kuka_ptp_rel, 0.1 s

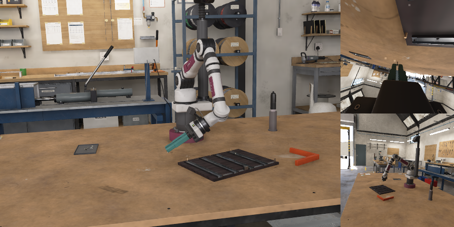R joints -8 53 104 -88 77 -56, 371 -153 67, -7 -84 -53, 99 1 -15, 6. Camera 1698 -378 447, -97 17 -18, 18 98 -3

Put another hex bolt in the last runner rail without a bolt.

PTP_REL {A1 -2.36, A2 1.02, A3 0.13, A4 -2.69, A5 0.58, A6 2.55}
GRIP(0.1)
